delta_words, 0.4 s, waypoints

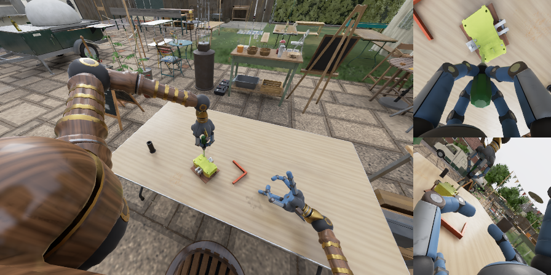R 337 704 350, -72 -19 66, 67 0 74, 40, tips 0 -30 163, 146 0 157, 0 30 163, -146 0 157. L -18 647 583, 2 100 0, -52 1 -86, 25, tips 0 22 178, 23 1 179, 2 -23 178, -21 -1 178. Base. Head 23 46. Camera 1637, 0 72 70, 100 0 0

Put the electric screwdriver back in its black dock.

R right 0 close 1t500500500i500500500m500500500r500500500 L down 3 tipaway 0 close 15t502474483i461501473m498539472r537498474 B500500500 E499500
